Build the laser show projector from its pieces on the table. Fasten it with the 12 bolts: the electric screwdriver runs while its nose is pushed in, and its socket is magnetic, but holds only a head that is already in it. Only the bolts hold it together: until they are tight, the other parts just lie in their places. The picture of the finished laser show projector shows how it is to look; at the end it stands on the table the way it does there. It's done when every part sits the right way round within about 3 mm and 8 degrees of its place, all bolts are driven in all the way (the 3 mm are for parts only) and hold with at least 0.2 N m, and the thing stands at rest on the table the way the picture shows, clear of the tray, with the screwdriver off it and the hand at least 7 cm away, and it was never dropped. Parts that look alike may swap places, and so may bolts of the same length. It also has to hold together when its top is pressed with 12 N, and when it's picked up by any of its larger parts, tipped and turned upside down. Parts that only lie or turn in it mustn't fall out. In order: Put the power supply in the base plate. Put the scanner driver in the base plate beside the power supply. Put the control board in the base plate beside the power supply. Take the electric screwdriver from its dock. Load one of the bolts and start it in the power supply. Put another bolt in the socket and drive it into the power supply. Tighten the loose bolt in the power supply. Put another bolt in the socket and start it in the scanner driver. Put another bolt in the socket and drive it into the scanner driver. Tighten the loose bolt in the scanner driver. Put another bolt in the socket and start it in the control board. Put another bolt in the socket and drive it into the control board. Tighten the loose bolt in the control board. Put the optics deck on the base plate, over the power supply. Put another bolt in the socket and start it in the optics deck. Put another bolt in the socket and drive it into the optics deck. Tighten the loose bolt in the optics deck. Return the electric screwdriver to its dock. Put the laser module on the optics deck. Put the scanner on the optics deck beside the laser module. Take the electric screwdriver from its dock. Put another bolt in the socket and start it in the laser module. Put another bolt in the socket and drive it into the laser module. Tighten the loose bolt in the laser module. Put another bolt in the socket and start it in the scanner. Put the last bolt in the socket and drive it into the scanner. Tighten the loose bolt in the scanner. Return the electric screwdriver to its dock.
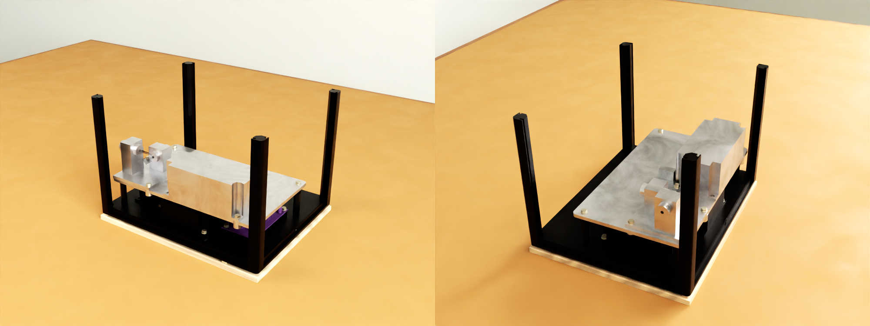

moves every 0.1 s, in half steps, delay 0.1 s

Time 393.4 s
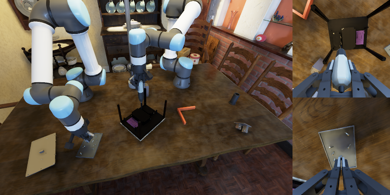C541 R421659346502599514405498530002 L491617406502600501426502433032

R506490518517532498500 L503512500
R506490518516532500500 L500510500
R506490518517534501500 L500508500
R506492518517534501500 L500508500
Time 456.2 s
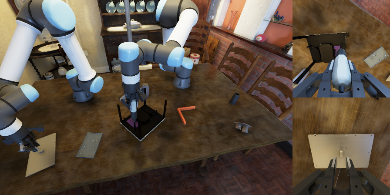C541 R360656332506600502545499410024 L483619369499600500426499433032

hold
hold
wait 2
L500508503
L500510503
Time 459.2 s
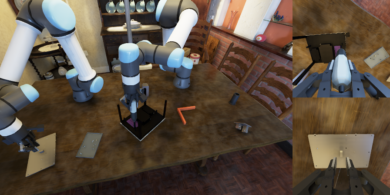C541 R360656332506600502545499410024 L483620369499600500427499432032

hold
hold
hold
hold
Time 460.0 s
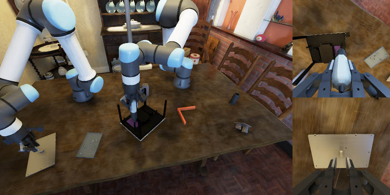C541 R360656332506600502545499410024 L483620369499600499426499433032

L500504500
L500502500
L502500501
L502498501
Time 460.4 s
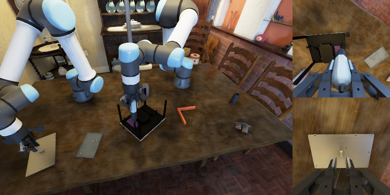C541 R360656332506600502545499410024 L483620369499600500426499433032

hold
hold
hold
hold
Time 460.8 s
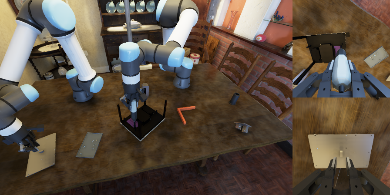C541 R360656332506600502545499410024 L483619369499600499426499433032

hold
hold
L500500500
L500496500
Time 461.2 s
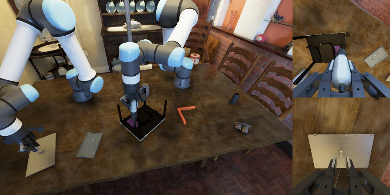C541 R360656332506600502545499410024 L483619369499600499426499433032

L499490502
L498478506
L495470516
L487470536497500500500
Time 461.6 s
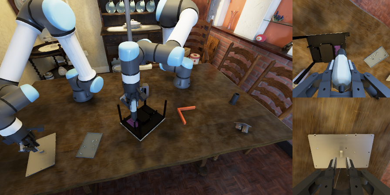C541 R360656332506600502545499410024 L483617370499600499426499433032

L479474555
L474480571496500499500
L474492574
L480502561497500500500
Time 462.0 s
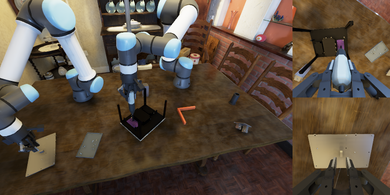C541 R360656332506600502545499410024 L478613383499600497426497433032

L489510540
L493508518
L497508503
hold
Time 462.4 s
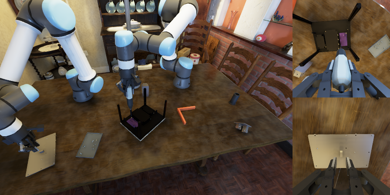C541 R360656332506600502545499410024 L476615390499600496426497433032

hold
L500496500
hold
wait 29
L500502500
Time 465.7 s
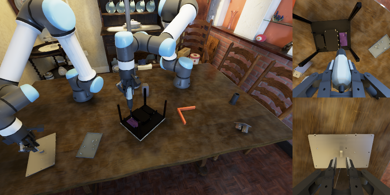C541 R360656332506600502545499410024 L476615390499600496426497433032

L500508500
L501510498
L501510498
L500508500
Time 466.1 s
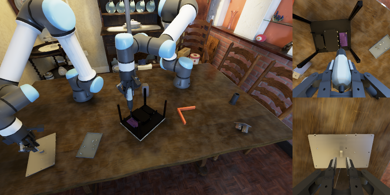C541 R360656332506600502545499410024 L476618390499600496426497433032

L500508500
L500508500
L500510500
L500508500
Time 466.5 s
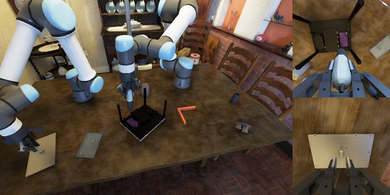C541 R360656332506600502545499410024 L476619390499600496426497433032

hold
L500508500
hold
hold
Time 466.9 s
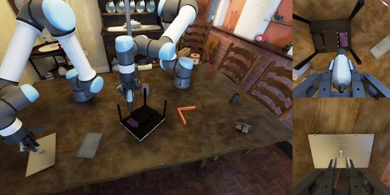C541 R360656332506600502545499410024 L476620390499600496426497433032

hold
L502508501
hold
hold
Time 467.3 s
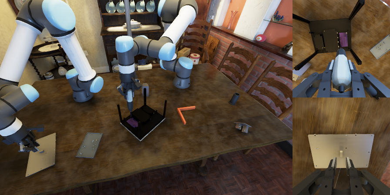C541 R360656332506600502545499410024 L476620390499600496426497433032

hold
L500508500
hold
hold
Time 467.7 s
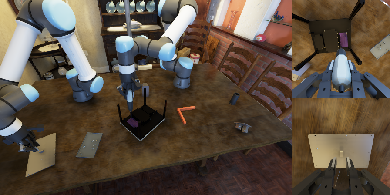C541 R360656332506600502545499410024 L476620390499600496426497433032

hold
hold
hold
hold
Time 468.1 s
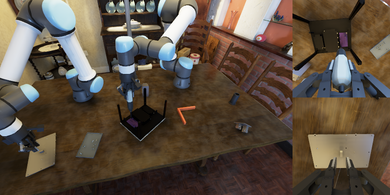C541 R360656332506600502545499410024 L476620390499600496426497433032

hold
hold
hold
hold
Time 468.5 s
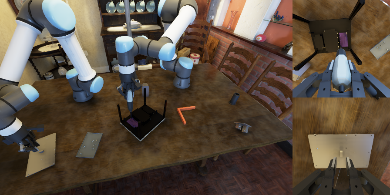C541 R360656332506600502545499410024 L476620390499600496426497433032

hold
hold
hold
hold
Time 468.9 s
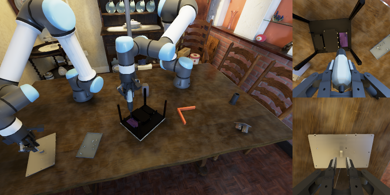C541 R360656332506600502545499410024 L476620390499600496426497433032

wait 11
L502504501
L502502501
L502498501
L500498500
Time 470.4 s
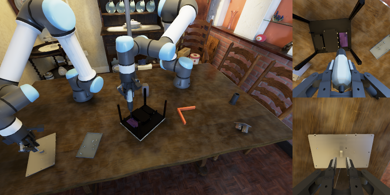C541 R360656332506600502545499410024 L476619390499600496426496433032

L500500500
hold
hold
hold
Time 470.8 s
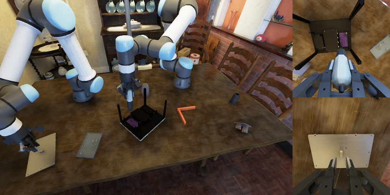C541 R360656332506600502545499410024 L476619390499600496426497433032

hold
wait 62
R500502500 L500500500
R501508498 L500496500
R503516500 L500492500
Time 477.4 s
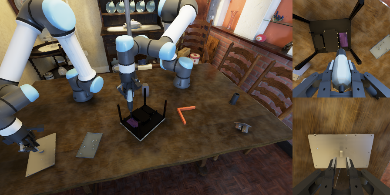C541 R360657332506600502545499410024 L476619390499600496426496433032

R502526501502498501500 L500482500
R502532501 L499470502
R502530501 L499470502
R502524501 L500478500
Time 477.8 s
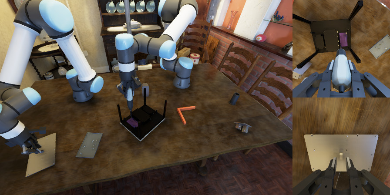C541 R361662332506600503545500411024 L476616390499600496426497433032

R500514500 L501488498
R500508500
R500504500
R500504500
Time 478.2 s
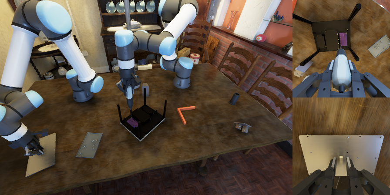C541 R361665333506600503545500411024 L476614390499600496426497433032

R500502500
hold
R500500500500500500476
hold
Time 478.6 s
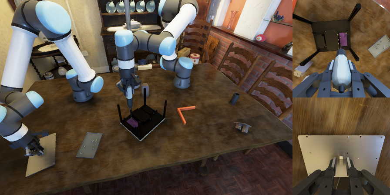C541 R361666333506600503545500411024 L476614390499600496426497433032

hold
hold
hold
R500492500
R499482502
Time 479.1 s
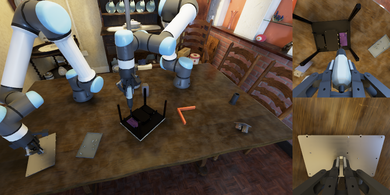C541 R361666333506600503545500411007 L476614390499600496426497433032

R498460499
R498444499
R500444500
R500460500
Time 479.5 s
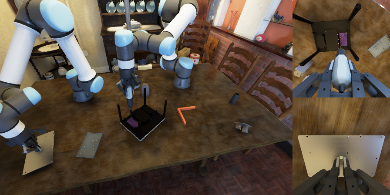C541 R361657333506600503545500411007 L476614390499600496426497433032

R500478500
R500492500
hold
hold
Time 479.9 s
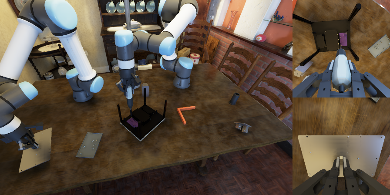C541 R361653333506600503545500411007 L476614390499600496426497433032

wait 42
R507492503500496500500 L503496497500496500500
R519484508500492500500 L506494492500492500500
R536468516499484502500 L516492487500482500500
R554454523500474500500 L524492483500474500500
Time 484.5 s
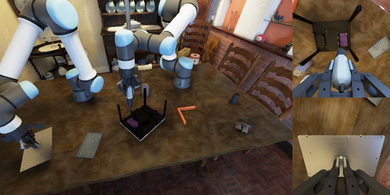C541 R364651334505600503549500413007 L477613389499600496429497430032

R566440527498468499500 L528490479499468502500
R573434530498464499500 L532490477500464503500
R575432532500464500500 L532488477502464501500
R575434532500464500500 L534488476500464500500
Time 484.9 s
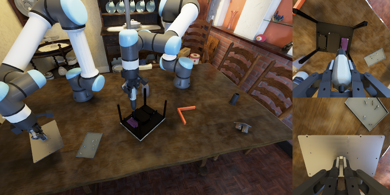C541 R378639340504600503569499428007 L483612384499600496449496414032

R573436533500464500500 L533490478500464500500
R576436533498464499500 L534490476500462500500
R575444532498464499500 L533490478500464500500
R579450533500464500500 L534490476500464500500
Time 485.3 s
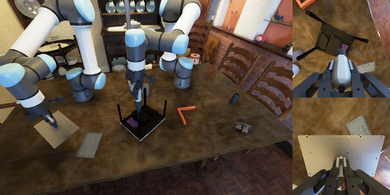C541 R394625347503600502586499448007 L490610379500600497474497403032

R584468536501464498500 L532490477500464500500
R590482539500464497500 L532490477500464500500
R591494540498464499500 L533490478499464502500
R592498538498464499500 L532488477500464503500
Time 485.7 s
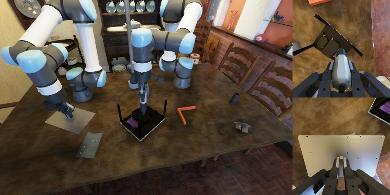C541 R412619355502600503596499474007 L498608374501600497502497400032

R592500538498466499500 L532488477502464501500
R594500540500464500500 L533490478500464500500
R594498540500464500500 L536490480500464500500
R593498541500464497500 L537490486500464500500
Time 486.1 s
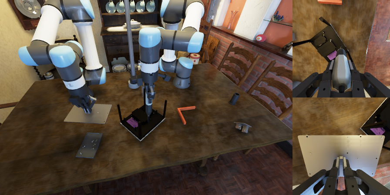C541 R432619364500600502600500501007 L505607369500600497529497404032

R591498540500464497500 L538490492500464500500
R592500538500464497500 L538490497499464502500
R594498540498464499500 L540490499500464500500
R595496541498464499500 L541488500500462500500
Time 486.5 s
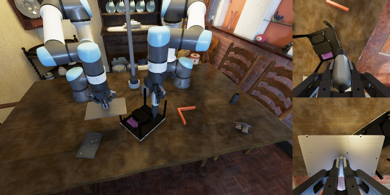C541 R452619373501600502596499527007 L513605368500600497554497416032

R594494540498464499500 L541488500500462500500
R592496538500464497500 L540490501502464501500
R592496538500464497500 L540490501502464501500
R594496540500464500500 L540490501500464500500
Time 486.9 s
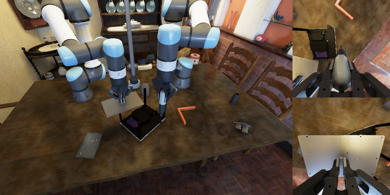C541 R472619381500600501585499552007 L522603368500600498575498434032

R585502535498468499500 L541490500500464500500
R575514532498472499500 L541490500500464500500
R552530521500480497500 L538488500500464500500
R531548512501488498500 L538488500500464500500
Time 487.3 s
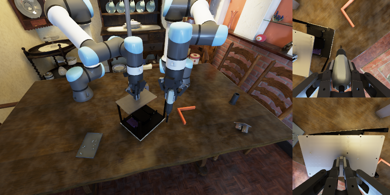C541 R490621389500600500571500570007 L531602368501600498590499457032

R513562503 L541490500500464500500
R503572500 L541490500500464500500
R498574499498500499500 L540490501500464500500
R498572499 L540490501500464500500
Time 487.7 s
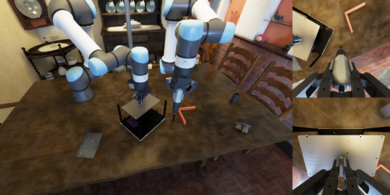C541 R492637390500600500568500573007 L541600368501600498599499486032

R499564502 L539490503500464500500
R498552499 L538490507500464500500
R498538499 L537490514500464500500
R498522499 L533490519500464500500
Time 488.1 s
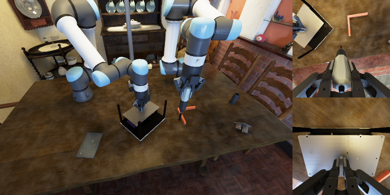C541 R492648390500600500568500573007 L548598369500600499599500511032

R500510500 L532490523500464500500
L532490523500464500500
R500498500 L531490525502464501500
L531490525503464500500
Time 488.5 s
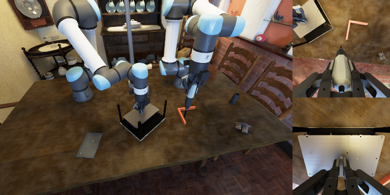C541 R492650390500600500568500573007 L555597374500600499593500537032

L534490525500462500500
L534490525500462500500
L530490524500464500500
L531490525501464498500
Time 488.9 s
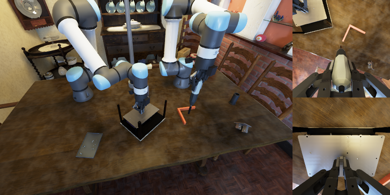C541 R492650390500600500568500573007 L562595379500600499579501562032

L532490523501464498500
L532490523500464500500
L531490522500464500500
L532490523500464500500
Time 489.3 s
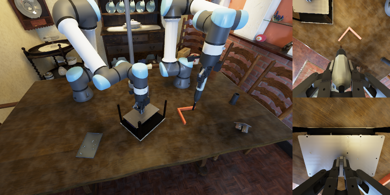C541 R492650390500600500568500573007 L569594385500600499559500581032

L531490522502466501500
L528492523502468501500
L523492519501474498500
L516494513501482498500
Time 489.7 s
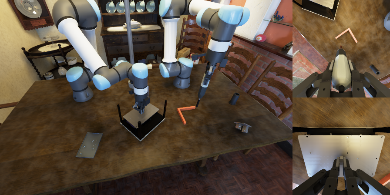C541 R492650390500600500568500573007 L576592389499600500537500593032

L508496506500490500500
hold
hold
hold
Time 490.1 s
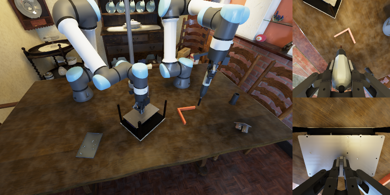C541 R492650390500600500568500573007 L577592391500600500531500595032

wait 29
R499500502
hold
R495502503
R493504505
R493504505
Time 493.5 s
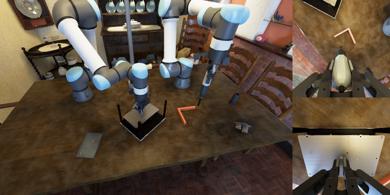C541 R491651390500600500568500573007 L577592391500600500531500595032

R496504505
R497504503
R499504502
R500504500
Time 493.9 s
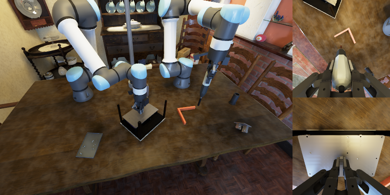C541 R491652391500600500568500573007 L577592391500600500531500595032

R501504498
R501504498
R500502500
hold
